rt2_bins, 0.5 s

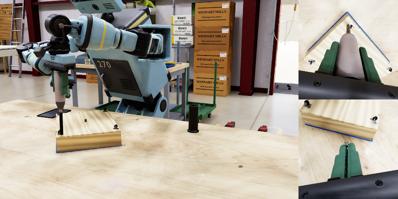R 397 -13 874, 32 77 -56, 94 -22 24, 2. L 659 306 979, -1 -7 -100, -1 -100 7, 33. Base. Camera 1254 1146 1168, -77 -60 -22, -61 79 -1

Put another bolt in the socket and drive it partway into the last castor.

0 128 128 128 128 128 128 255 128 128 130 128 128 128 254 128 128 128
